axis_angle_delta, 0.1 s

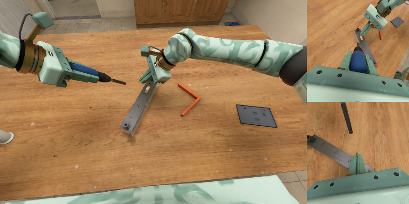R 536 4 120, 12 61 -78, 93 21 31, 2. L 466 158 234, 34 -58 -74, -86 -50 0, 37. Base. Camera 172 -6 515, 54 -5 -84, -8 -100 0

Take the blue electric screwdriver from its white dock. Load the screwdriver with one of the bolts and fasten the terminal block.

right position: 0.0 0.0 0.0; rotation: 0.51 0.27 -0.82 0.2; gripper: 0.0
left position: 0.7 -3.3 -0.4; rotation: -0.89 -0.46 -0.06 4.1; gripper: 2.7
base: 0.0 0.0 0.0
